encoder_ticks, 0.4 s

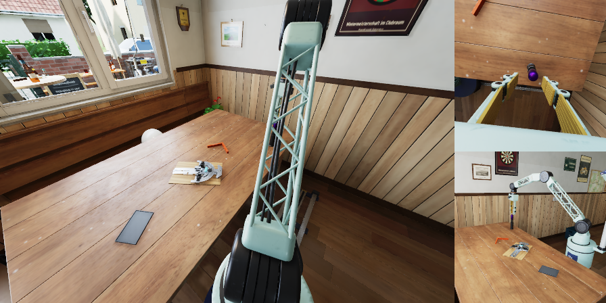R joints 74 43 69 0 66 -70, 293 -898 1006, 0 -2 -100, -7 -100 2, 70. Torso joints 12. Base. Head -56 37. Camera 28 138 1456, 45 -67 -60, -83 -56 0
2885,2539,2839,2044,2800,1254,70,12,0,0,2048,1409,2466

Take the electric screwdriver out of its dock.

2886,2552,2825,2048,2807,1252,60,12,0,0,2048,1409,2466
